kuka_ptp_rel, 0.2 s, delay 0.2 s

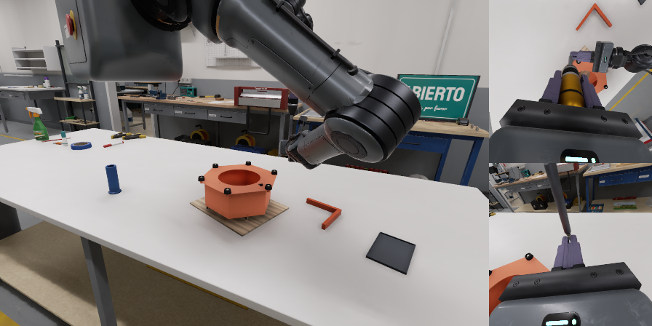R joints 34 51 -77 104 10 -3 -130, 518 -77 973, 65 72 -26, 74 -67 0, 3. L joints 124 -12 -129 73 -53 44 -54, 527 -68 1159, 0 0 -100, -80 -61 0, 35. Torso joints 517. Base. Camera -178 -644 1221, 61 72 -33, 77 -64 2

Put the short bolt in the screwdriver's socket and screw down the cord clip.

R: GRIP(0.2)
L: PTP_REL {A1 -0.36, A2 0.09, A3 0.28, A4 -0.04, A5 -0.40, A6 -0.39, A7 1.26}
L: GRIP(0.0)
